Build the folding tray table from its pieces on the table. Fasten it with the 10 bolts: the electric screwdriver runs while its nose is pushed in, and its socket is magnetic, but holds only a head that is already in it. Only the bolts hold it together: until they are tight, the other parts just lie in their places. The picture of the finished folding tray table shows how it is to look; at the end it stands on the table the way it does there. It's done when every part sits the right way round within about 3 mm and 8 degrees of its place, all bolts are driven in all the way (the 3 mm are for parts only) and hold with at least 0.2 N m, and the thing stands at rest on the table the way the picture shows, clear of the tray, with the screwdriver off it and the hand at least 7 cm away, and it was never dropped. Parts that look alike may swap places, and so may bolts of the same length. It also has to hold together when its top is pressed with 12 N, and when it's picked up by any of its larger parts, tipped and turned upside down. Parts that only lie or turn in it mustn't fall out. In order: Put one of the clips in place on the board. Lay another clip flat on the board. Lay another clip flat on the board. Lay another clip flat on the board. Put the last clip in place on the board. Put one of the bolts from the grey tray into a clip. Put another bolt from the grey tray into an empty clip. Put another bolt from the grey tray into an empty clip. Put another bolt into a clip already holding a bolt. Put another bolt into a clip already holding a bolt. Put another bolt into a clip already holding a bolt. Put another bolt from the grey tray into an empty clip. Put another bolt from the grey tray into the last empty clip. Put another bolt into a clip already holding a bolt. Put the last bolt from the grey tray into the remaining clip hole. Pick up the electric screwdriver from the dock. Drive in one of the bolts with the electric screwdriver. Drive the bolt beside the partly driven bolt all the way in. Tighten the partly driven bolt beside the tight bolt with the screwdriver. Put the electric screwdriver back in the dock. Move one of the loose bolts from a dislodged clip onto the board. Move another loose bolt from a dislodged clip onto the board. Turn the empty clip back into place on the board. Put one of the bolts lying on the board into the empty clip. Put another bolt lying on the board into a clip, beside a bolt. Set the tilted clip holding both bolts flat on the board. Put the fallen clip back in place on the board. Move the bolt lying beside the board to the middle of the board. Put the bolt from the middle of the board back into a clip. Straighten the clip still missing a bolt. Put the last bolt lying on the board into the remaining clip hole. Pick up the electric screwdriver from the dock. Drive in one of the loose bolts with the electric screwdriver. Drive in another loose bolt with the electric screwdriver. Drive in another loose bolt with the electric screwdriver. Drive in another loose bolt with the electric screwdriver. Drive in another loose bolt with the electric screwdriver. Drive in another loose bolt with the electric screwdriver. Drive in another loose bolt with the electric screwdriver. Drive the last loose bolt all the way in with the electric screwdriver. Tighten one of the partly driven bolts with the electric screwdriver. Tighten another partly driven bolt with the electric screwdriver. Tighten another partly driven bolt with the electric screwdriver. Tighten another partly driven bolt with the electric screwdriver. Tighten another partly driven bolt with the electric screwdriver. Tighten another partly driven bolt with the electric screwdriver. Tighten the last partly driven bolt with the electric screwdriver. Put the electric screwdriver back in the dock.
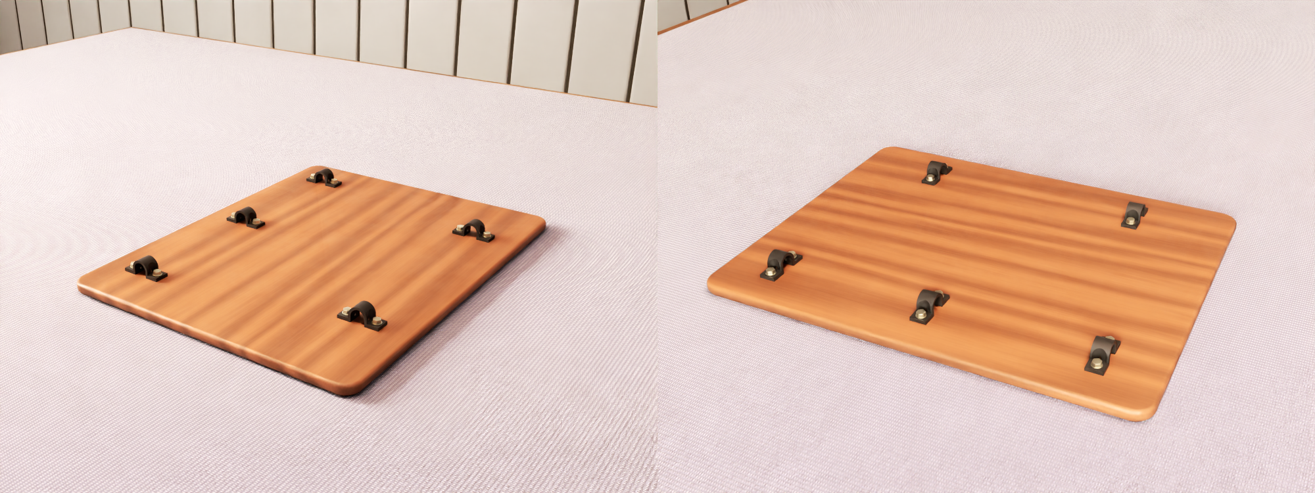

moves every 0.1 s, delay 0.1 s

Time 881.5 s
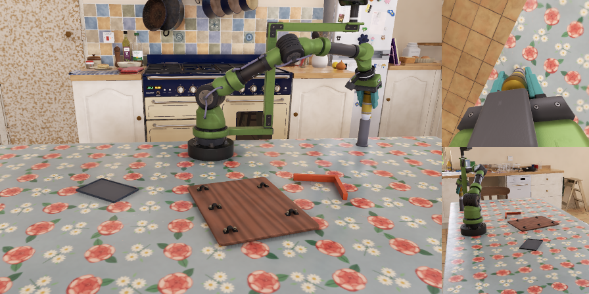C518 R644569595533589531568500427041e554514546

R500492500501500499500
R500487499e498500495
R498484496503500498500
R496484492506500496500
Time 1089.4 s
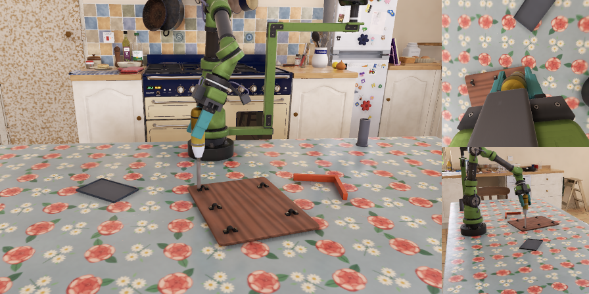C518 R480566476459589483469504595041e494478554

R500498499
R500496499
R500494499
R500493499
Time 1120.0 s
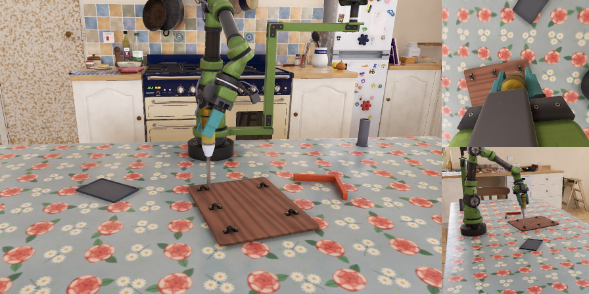C518 R487566478459590483469505595041e493478555

R499500501
R499499501
R499498500
R500496499
R501494499
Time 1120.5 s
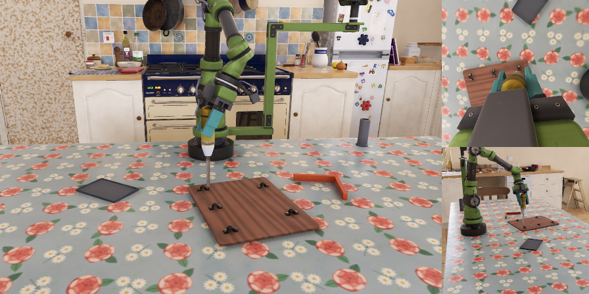C518 R487566479459590484470504595041e493478555

R501493499
R501494496
R500495492
R500497491
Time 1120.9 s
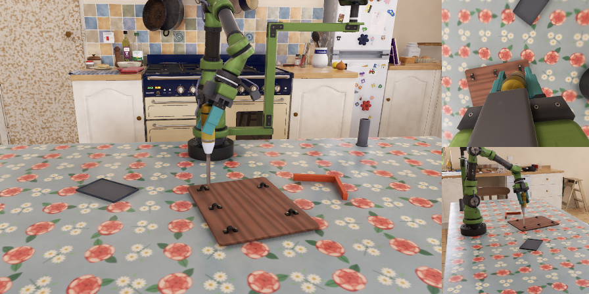C518 R487564477459590483470504595041e493478555

R500499492
R501499495
R501499498
hold
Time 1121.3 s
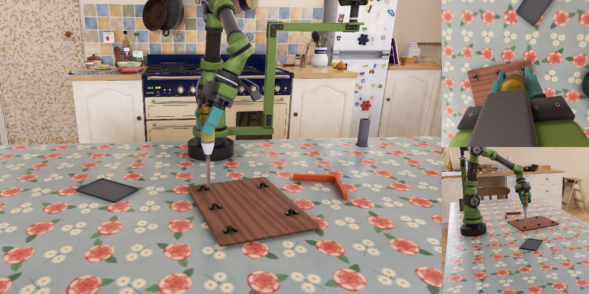C518 R487564475459590483470504595041e494478552

hold
R500499500
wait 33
R500500502
R500501505
R500502507
R500502507
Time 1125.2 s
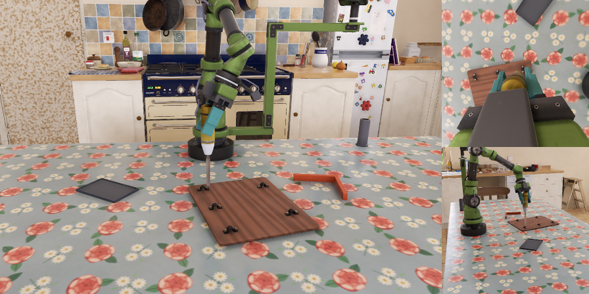C518 R487564476459590483470504595041e494478553

R500502505
R500503503
R500503501
hold
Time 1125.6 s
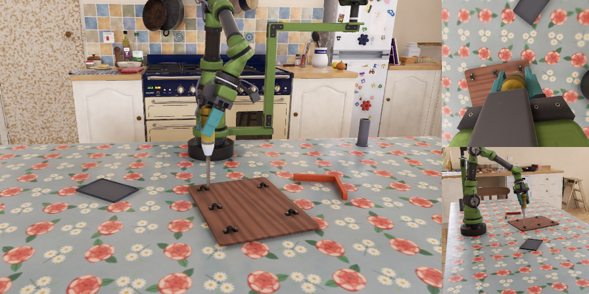C518 R487566478459590483469504595041e493478554

R500501500
hold
hold
hold
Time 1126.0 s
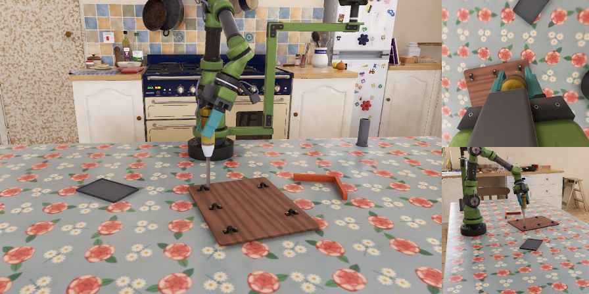C518 R487566478459590483470504595041e493478554

R500501500
hold
hold
hold
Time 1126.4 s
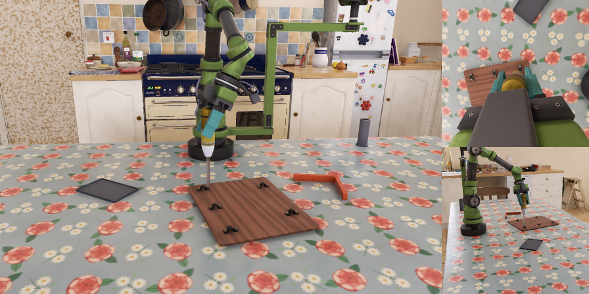C518 R487566478459590483470504595041e494478554

hold
hold
hold
R500501501
